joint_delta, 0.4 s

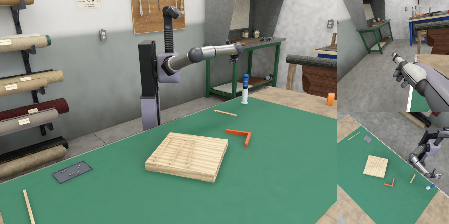R joints 125 50 61 92 -14 -64 3, 447 -38 300, -64 54 -54, 72 68 -16, 0, tips 54 80 67, 19 67 88, 4 71 93, -11 65 89. Torso joints 680. Base. Camera 253 -1896 654, -11 92 -37, 99 10 -4

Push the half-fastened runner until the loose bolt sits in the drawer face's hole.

R591543545605129458669500t499500500i500500500m500500500r500500500 B500500500
